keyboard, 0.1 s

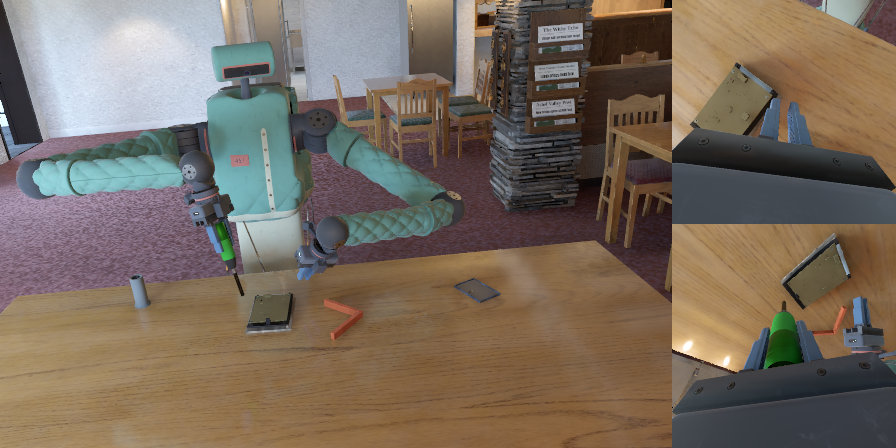R -335 566 1281, 21 97 -13, 45 2 89, 35. L -152 740 1412, -47 79 39, 85 28 44, 13. Base. Camera 828, -3 38 92, 100 8 0

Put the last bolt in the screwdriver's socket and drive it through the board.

R> d16 s8 k1 l1 x34 L> d22 r3 w5 k3 e4 x3
